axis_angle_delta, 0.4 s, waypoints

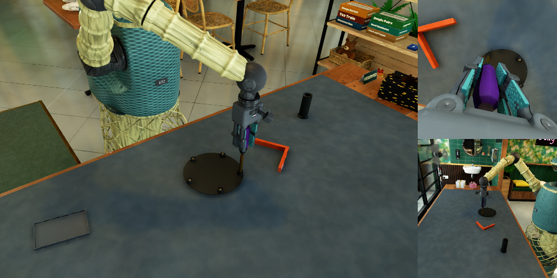R 777 -21 153, -2 1 -100, 6 -100 -1, 28. Camera 1401 -633 830, -63 48 -61, 58 81 3

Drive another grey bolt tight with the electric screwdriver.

position: 0.1 0.0 -0.6; rotation: -0.68 0.68 -0.25 0.2; gripper: 0.0
